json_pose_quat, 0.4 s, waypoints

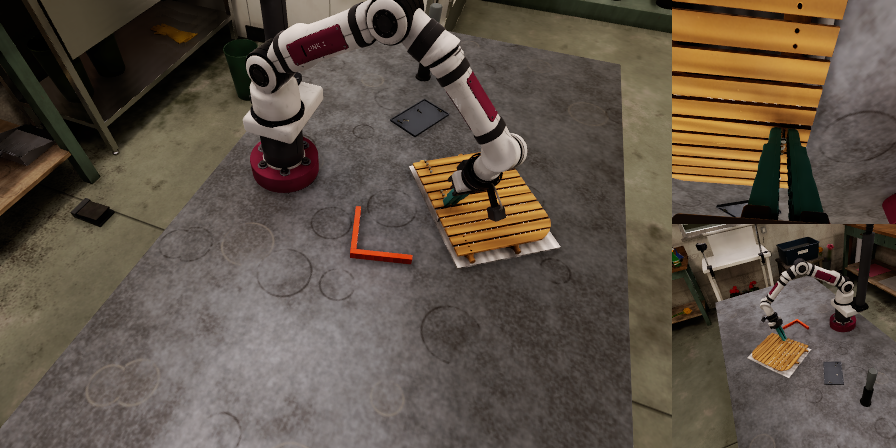R 417 2 55, -22 31 -93, -82 -58 0, 6. Camera 403 -648 745, -23 56 -79, 93 38 0
{"arm": {"position": [0.417, 0.002, 0.055], "rotation": [0.087, -0.871, 0.452, 0.171], "gripper": 0.006}}

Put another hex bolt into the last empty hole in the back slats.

{"arm": {"position": [0.417, 0.002, 0.052], "gripper": 0.000}}
